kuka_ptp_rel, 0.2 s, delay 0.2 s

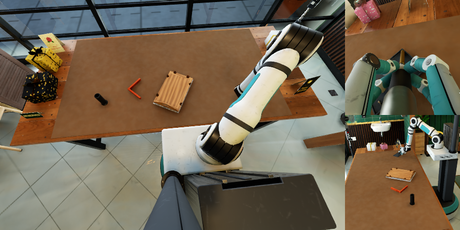R joints 41 52 115 -148 50 -22, 460 -487 58, 31 -82 -49, -41 35 -84, 21, tips 0 -22 144, 17 -7 141, 10 13 140, -11 13 142, -19 -7 143. Torso joints 675. Base. Camera -1 179 836, 38 -4 -92, -10 -100 0

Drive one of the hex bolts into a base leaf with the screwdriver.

PTP_REL {A1 0.11, A2 -0.02, A3 0.04, A4 -0.38, A5 -0.07, A6 -9.93}
GRIP(5.9)
